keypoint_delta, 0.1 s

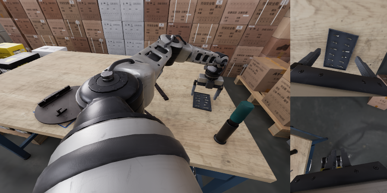R 470 163 -158, 17 98 6, 34 0 -94, 16. L 334 415 507, 1 100 0, 94 -1 -34, 109. Base. Head 75 40. Camera 456, 0 64 77, 100 0 0

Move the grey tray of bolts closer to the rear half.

R500500500 L500510496498501500498499500
